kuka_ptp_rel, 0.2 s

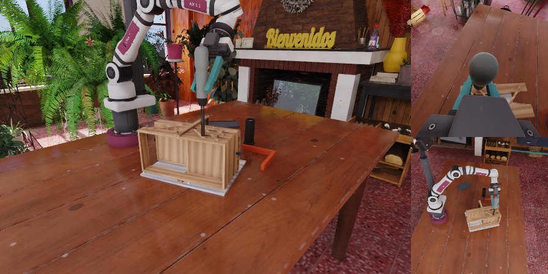R joints -15 35 69 -69 94 71, 501 -24 290, 17 -62 -77, -97 -26 0, 29. Camera 954 -446 395, -67 65 -36, 69 72 -1

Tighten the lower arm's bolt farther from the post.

PTP_REL {A1 -0.05, A2 0.26, A3 -0.52, A4 -0.08, A5 0.30, A6 -0.26}
GRIP(0.3)
